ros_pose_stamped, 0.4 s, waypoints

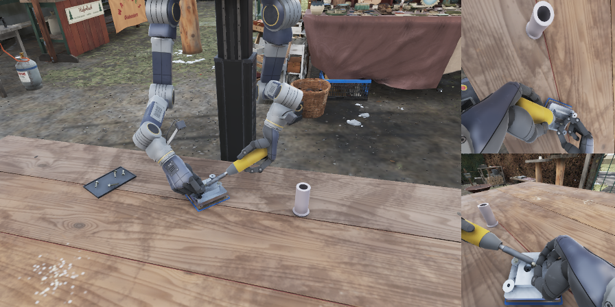R 483 47 36, -32 54 -78, 86 50 -1, 0, tips 18 39 106, 19 54 107, 6 45 63, -10 43 56, -22 42 51. L 418 164 105, 46 -80 -39, -4 -45 89, 28, tips 15 -24 124, 23 -67 124, 6 -68 123, -10 -43 56, -21 -42 51. Base. Camera 1216 359 662, -81 -24 -54, -26 96 -4
right_pose: {position: {x: 0.4829, y: 0.0471, z: 0.0358}, orientation: {x: -0.471, y: -0.817, z: -0.163, w: 0.290}}
right_gripper: {position: 0.0000}
right_thumb: {thumb_x: 0.0175, thumb_y: 0.0392, thumb_z: 0.1058}
right_index: {index_x: 0.0189, index_y: 0.0543, index_z: 0.1071}
right_middle: {middle_x: 0.0064, middle_y: 0.0450, middle_z: 0.0626}
right_ring: {ring_x: -0.0097, ring_y: 0.0426, ring_z: 0.0559}
right_little: {little_x: -0.0216, little_y: 0.0419, little_z: 0.0508}
left_pose: {position: {x: 0.4180, y: 0.1640, z: 0.1055}, orientation: {x: 0.825, y: 0.109, z: 0.212, w: 0.512}}
left_gripper: {position: 0.0282}
left_thumb: {thumb_x: 0.0153, thumb_y: -0.0243, thumb_z: 0.1243}
left_index: {index_x: 0.0226, index_y: -0.0674, index_z: 0.1240}
left_middle: {middle_x: 0.0061, middle_y: -0.0677, middle_z: 0.1228}
left_ring: {ring_x: -0.0099, ring_y: -0.0427, ring_z: 0.0564}
left_little: {little_x: -0.0215, little_y: -0.0417, little_z: 0.0512}
base: {forward: 0.0000, left: 0.0000, turn_left: 0.000}

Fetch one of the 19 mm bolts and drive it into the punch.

right_pose: {position: {x: 0.4830, y: 0.0468, z: 0.0335}, orientation: {x: -0.471, y: -0.817, z: -0.164, w: 0.290}}
right_thumb: {thumb_x: 0.0155, thumb_y: 0.0442, thumb_z: 0.1038}
right_index: {index_x: 0.0199, index_y: 0.0487, index_z: 0.1032}
right_ring: {ring_x: -0.0098, ring_y: 0.0427, ring_z: 0.0557}
right_little: {little_x: -0.0212, little_y: 0.0415, little_z: 0.0508}
left_pose: {position: {x: 0.4169, y: 0.1574, z: 0.1045}, orientation: {x: 0.827, y: 0.109, z: 0.209, w: 0.511}}
left_gripper: {position: 0.0136}
left_thumb: {thumb_x: 0.0162, thumb_y: -0.0497, thumb_z: 0.1162}
left_index: {index_x: 0.0214, index_y: -0.0560, index_z: 0.1205}
left_middle: {middle_x: 0.0059, middle_y: -0.0571, middle_z: 0.1189}
left_ring: {ring_x: -0.0099, ring_y: -0.0424, ring_z: 0.0562}
left_little: {little_x: -0.0209, little_y: -0.0410, little_z: 0.0518}
